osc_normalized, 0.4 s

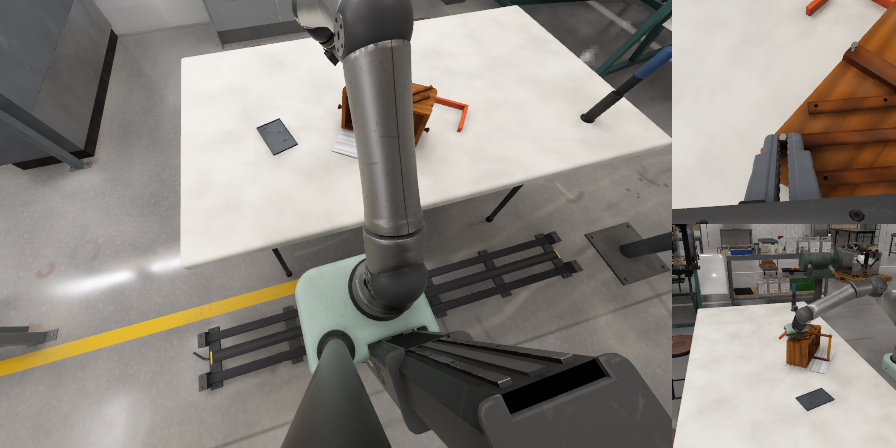R 673 -134 175, 9 -64 -76, -99 -14 0, 6. Base. Camera -11 134 616, 39 -11 -91, -28 -96 0

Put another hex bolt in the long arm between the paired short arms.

[0.000, 0.000, -0.019, 0.000, 0.000, 0.000, 1.00, 0.000, 0.000, 0.000]
